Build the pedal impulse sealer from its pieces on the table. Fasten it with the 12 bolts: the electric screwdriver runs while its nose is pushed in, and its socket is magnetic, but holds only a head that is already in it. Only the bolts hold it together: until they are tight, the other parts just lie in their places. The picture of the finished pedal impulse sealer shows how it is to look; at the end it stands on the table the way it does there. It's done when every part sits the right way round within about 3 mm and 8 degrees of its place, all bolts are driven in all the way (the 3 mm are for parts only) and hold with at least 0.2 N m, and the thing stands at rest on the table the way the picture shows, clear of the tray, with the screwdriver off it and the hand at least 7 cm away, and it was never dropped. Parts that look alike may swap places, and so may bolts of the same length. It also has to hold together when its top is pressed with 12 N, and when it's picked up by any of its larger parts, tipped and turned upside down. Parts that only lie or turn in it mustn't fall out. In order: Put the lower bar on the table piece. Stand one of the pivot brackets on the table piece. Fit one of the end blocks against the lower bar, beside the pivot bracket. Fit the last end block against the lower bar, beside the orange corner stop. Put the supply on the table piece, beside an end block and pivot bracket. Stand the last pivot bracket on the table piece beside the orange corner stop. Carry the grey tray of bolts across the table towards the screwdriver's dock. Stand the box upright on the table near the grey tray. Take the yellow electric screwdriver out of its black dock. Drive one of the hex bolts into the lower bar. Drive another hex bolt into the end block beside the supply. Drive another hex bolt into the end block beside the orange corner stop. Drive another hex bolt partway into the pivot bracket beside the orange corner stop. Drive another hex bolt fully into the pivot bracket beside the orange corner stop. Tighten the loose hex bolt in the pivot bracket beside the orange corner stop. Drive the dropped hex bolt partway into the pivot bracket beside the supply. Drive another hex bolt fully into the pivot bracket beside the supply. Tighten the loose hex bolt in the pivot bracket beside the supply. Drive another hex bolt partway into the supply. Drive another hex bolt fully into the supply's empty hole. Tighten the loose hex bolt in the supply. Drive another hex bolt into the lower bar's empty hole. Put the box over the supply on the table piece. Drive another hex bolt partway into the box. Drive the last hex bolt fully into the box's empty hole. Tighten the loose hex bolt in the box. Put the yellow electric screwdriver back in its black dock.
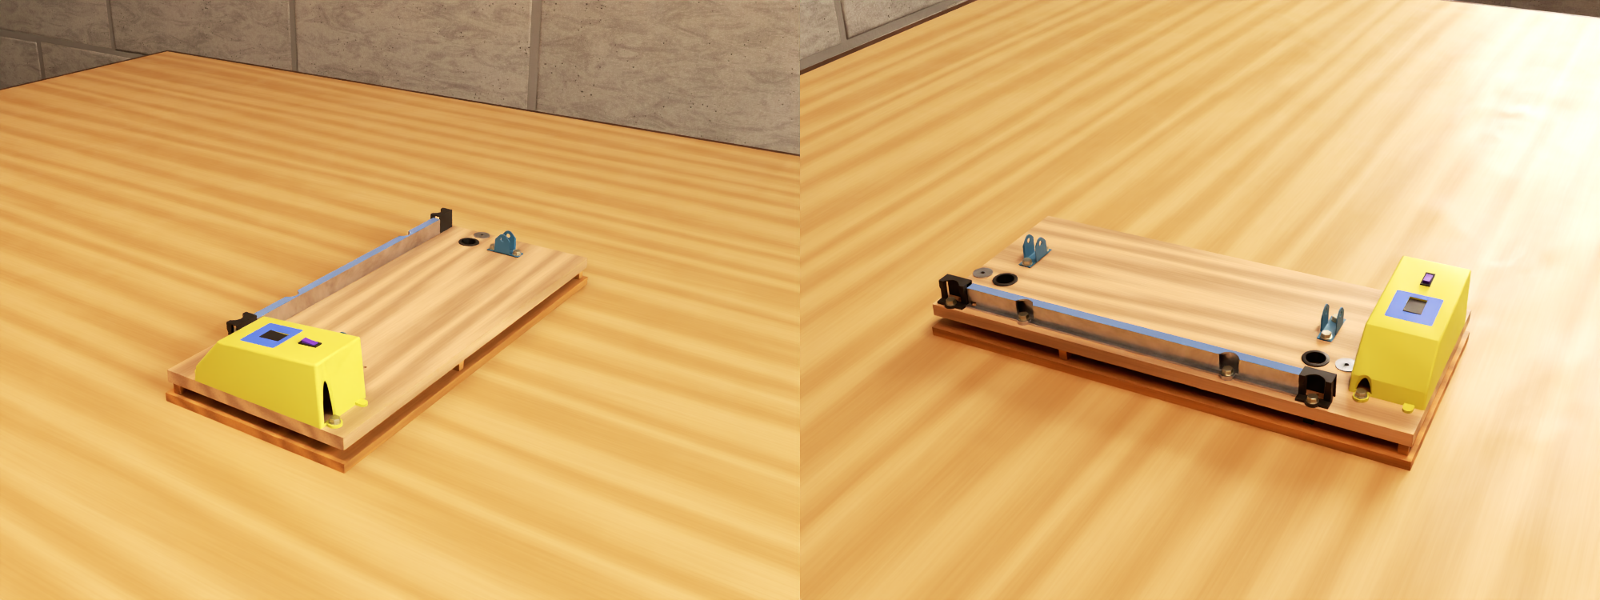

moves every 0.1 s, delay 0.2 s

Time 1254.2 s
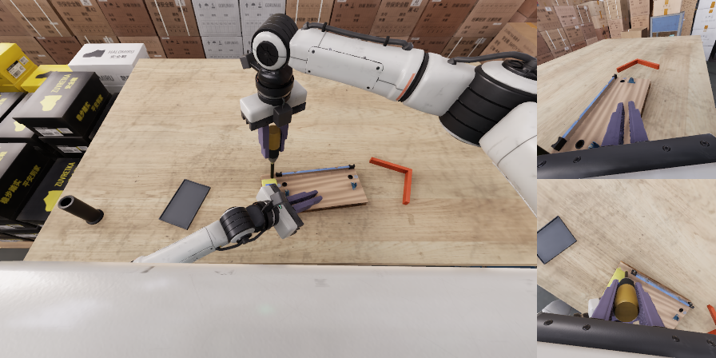C559 R504608337500600499588500548034e571544302 L536637318579543544549500413010e420604249

R500499500
R500499499
R500500499
R501500500
R501499501
